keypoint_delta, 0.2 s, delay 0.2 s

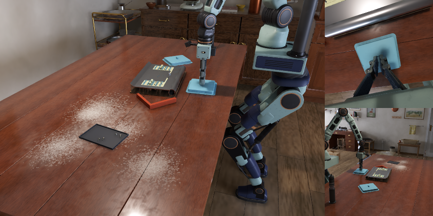R 190 513 1181, 0 100 0, 24 0 97, 7. Base. Camera 554, 0 49 87, 100 0 0

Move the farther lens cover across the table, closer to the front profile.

R500502500502499506499499494
